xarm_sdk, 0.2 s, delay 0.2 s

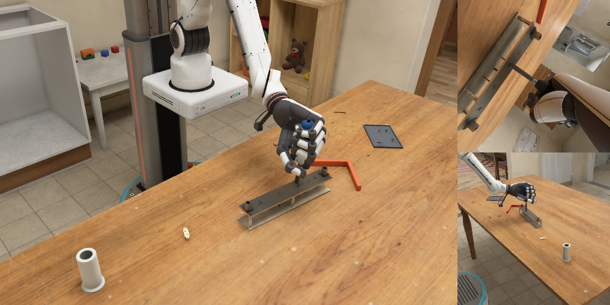R 723 -229 160, 48 -85 -20, 83 52 -20, 0, tips 49 91 145, 29 59 91, 8 56 92, -14 51 86, -32 48 81. Base. Camera 1178 -887 717, -60 58 -55, 69 72 1
arm.set_servo_cartesian([722.8, -229.4, 160.2, -135.5, 73.8, 165.3])
arm.set_gripper_position(0)
arm.move_thumb(49.4, 91.5, 145.3)
arm.move_index(29.1, 59.3, 90.6)
arm.move_middle(7.8, 55.6, 92.3)
arm.move_ring(-13.7, 50.8, 85.6)
arm.move_little(-31.5, 48.4, 81.0)
base.move(0.0, 0.0, 0.0)

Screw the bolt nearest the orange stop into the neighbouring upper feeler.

arm.set_servo_cartesian([720.7, -229.2, 156.2, -130.7, 73.6, 170.6])
arm.move_thumb(49.0, 92.2, 144.9)
arm.move_index(30.1, 65.4, 82.3)
arm.move_middle(7.7, 65.3, 85.1)
arm.move_ring(-14.6, 59.8, 77.6)
arm.move_little(-31.5, 58.4, 71.0)
base.move(0.0, 0.1, 0.0)
